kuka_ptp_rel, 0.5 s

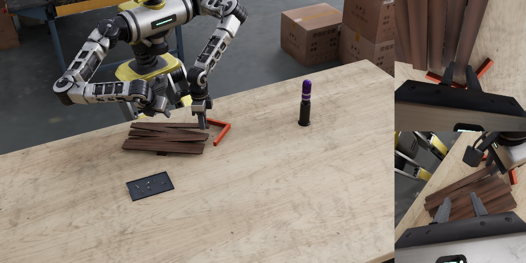R joints 53 59 -52 105 109 -93 102, 365 -205 130, -29 50 -82, 87 50 0, 46. L joints 102 -6 -125 81 108 -59 -58, 418 -57 40, 3 3 -100, -68 73 0, 27. Torso joints 354. Base. Camera 1706 -931 1139, -68 44 -59, 59 81 -7

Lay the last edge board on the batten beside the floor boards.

L: PTP_REL {A1 -0.52, A2 -0.07, A3 -0.14, A4 -0.51, A5 -0.25, A6 0.10, A7 -0.22}
L: GRIP(14.7)
